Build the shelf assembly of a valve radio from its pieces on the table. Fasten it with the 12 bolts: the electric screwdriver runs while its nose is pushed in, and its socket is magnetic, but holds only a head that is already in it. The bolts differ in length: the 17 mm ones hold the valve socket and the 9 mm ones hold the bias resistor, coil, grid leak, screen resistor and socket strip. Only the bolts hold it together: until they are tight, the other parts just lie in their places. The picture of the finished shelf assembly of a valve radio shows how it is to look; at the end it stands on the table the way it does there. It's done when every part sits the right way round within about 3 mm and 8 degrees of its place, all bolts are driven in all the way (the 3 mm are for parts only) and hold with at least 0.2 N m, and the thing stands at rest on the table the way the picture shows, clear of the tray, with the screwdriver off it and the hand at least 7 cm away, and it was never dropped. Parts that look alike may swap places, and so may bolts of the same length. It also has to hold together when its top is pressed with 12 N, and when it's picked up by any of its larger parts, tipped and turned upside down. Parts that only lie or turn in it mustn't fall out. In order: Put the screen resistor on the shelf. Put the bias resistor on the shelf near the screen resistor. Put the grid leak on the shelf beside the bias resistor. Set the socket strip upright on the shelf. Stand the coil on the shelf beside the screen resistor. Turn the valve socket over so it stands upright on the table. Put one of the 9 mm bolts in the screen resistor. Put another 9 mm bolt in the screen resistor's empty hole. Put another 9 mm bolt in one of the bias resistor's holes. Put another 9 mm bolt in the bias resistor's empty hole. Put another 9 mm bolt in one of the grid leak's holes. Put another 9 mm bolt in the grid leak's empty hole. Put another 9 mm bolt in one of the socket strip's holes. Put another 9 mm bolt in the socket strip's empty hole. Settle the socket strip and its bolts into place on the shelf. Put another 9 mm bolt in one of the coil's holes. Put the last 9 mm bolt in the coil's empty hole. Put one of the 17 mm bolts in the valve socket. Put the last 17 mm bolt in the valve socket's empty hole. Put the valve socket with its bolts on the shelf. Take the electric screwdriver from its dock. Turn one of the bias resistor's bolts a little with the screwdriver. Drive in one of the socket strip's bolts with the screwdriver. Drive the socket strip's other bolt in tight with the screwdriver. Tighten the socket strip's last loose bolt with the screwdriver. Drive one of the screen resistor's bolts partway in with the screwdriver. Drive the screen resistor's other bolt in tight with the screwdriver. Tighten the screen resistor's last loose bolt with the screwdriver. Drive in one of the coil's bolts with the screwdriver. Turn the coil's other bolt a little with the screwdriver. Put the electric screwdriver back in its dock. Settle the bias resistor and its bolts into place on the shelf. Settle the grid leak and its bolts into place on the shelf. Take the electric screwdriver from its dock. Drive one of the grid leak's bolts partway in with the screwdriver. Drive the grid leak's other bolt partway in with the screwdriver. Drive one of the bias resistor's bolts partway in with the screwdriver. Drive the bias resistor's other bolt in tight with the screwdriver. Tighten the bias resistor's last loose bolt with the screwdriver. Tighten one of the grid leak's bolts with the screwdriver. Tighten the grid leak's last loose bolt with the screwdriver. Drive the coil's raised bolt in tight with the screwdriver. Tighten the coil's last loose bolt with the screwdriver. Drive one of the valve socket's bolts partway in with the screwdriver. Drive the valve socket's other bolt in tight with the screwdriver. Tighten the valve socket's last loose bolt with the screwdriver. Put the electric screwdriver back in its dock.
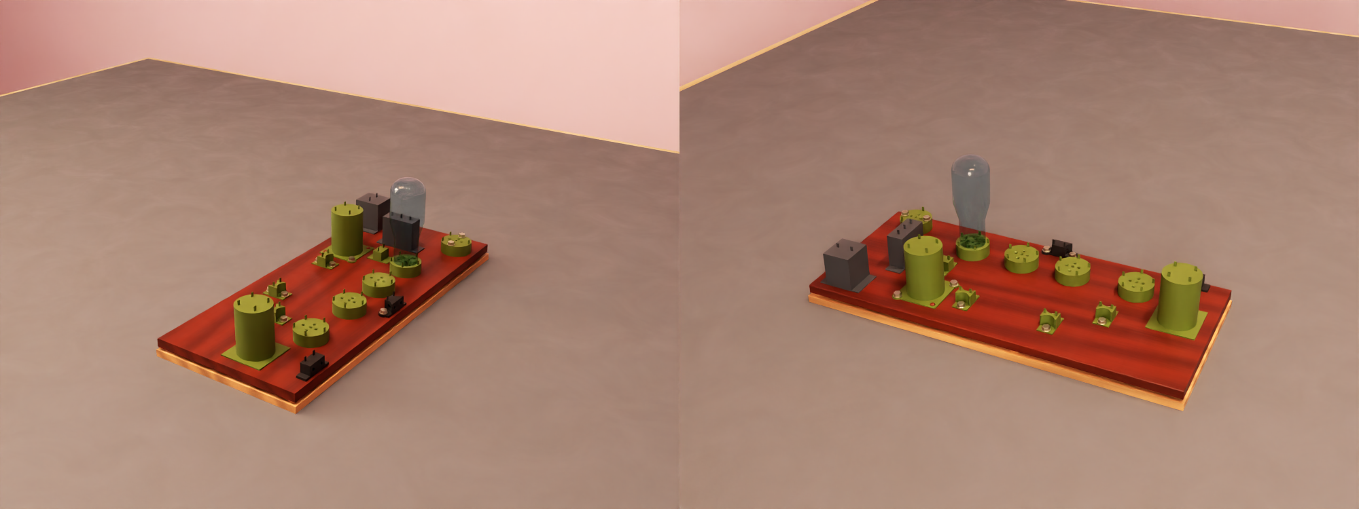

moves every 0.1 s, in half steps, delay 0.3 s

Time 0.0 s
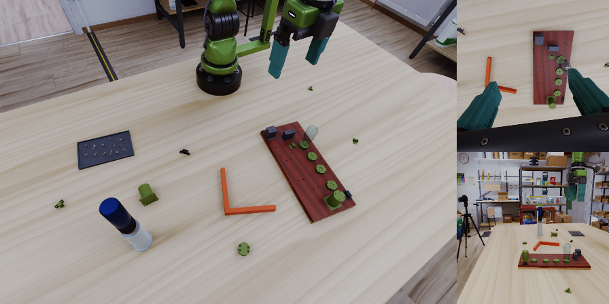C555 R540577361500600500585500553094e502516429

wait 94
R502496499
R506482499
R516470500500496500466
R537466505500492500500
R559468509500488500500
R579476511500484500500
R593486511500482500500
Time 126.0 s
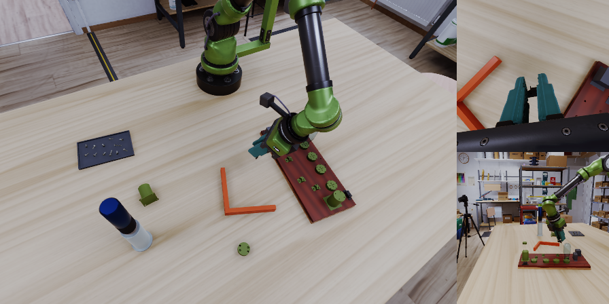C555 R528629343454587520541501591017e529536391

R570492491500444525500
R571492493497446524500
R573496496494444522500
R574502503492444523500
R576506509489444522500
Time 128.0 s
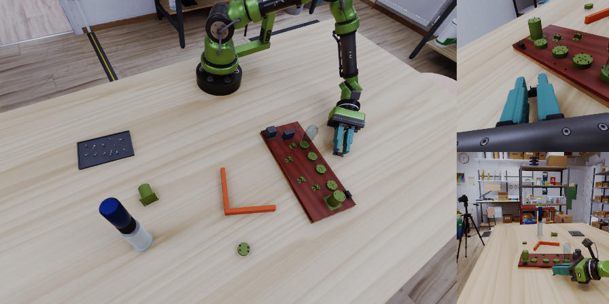C555 R594640353477530407403500524017e568558426

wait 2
R500502500
R500506500
R500510500
R500510500500498500514
R500506500500498500506
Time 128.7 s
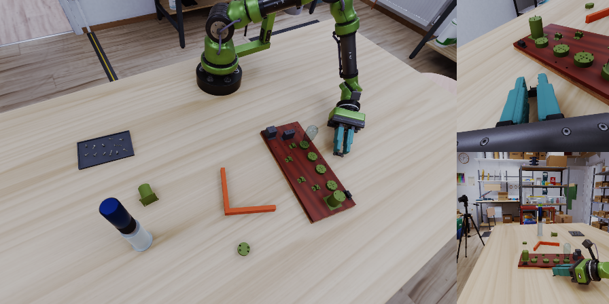C555 R595641353477530408403500524017e568559426

R500502500500500500500
hold
hold
hold
hold
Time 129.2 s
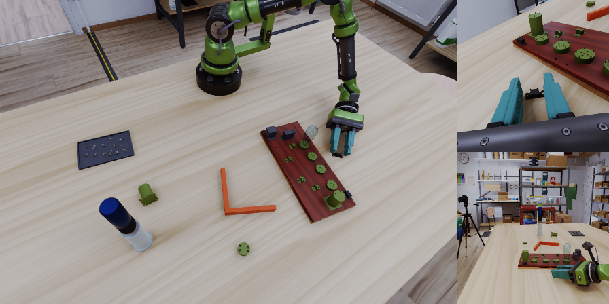C555 R595642353477530407403500524031e569560426

hold
hold
hold
hold
Re502504517
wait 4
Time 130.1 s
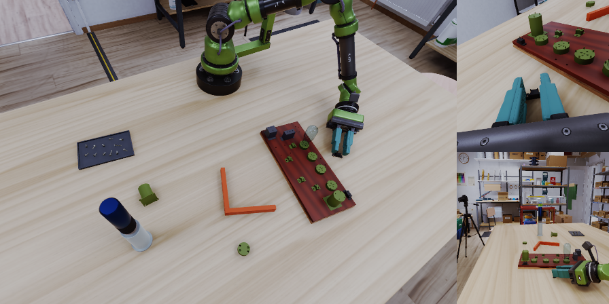C555 R595642353477530407403500524023e569560428

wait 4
R500488500502500499500
R500476500506500499517
R499474498522500495500
R499482498538500491500
R500494500552500487500
R500504504562500484500
R501508506567500484500
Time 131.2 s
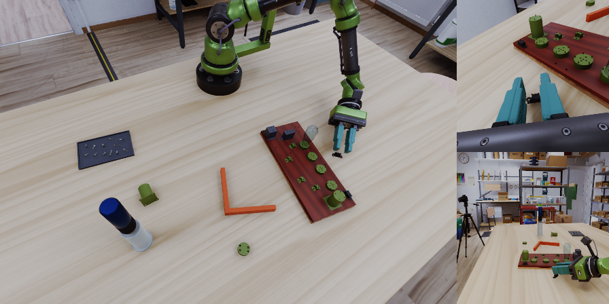C555 R595638353478537410403500524023e566554426

R502508508567500484500
R503508510567500484500
R503506510565500485500
R503506510559500486500
R501506511551500488500
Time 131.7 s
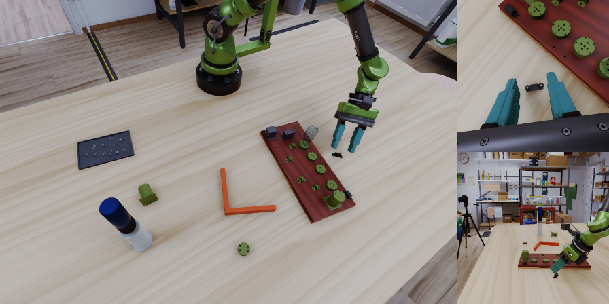C555 R595639355486582445403500524040e549540409

R500508509540500490500
R500512504530500493500
R502514504518500495500
R501514502508500498500
R500510500
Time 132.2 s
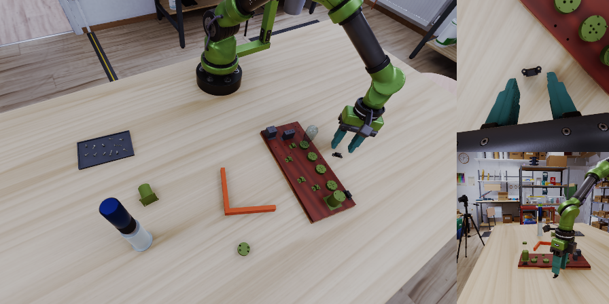C555 R595640357498600491403500524040e538541391

hold
hold
hold
hold
hold
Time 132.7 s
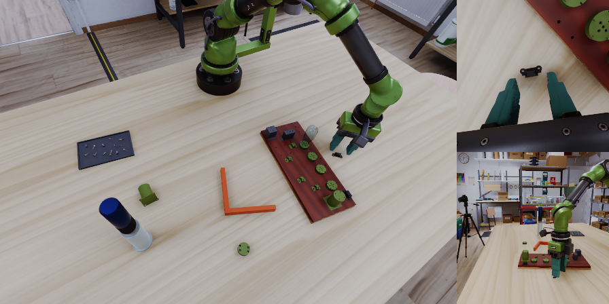C555 R596643358500600500403500524040e537544387

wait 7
R500504500502498499484
R500514500
R500518500
R500514500
R500506500500500500464
R500502500
hold
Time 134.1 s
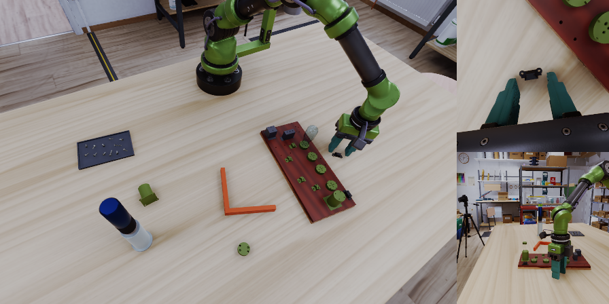C555 R596645358500600500403500523036e537545386

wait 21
R498488501
R497474499500504500500
R493460495500516500500
R488454491500526500500
R482460485500538500500
